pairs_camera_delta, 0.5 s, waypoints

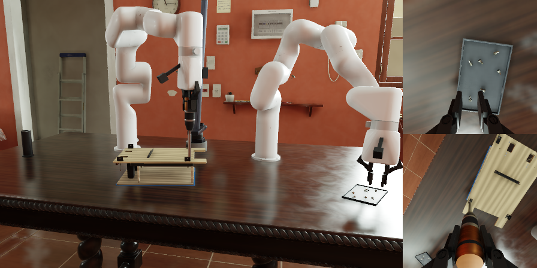R -37 -98 1075, -2 98 19, -41 -18 89, 34. L 551 138 1039, -11 99 5, -84 -12 53, 26. Camera 386, 1 -98 -19

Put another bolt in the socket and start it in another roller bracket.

R: position x=-1 y=-1 z=+2 rotation rx=-0.2 ry=+0.0 rz=+0.0 grip=-10
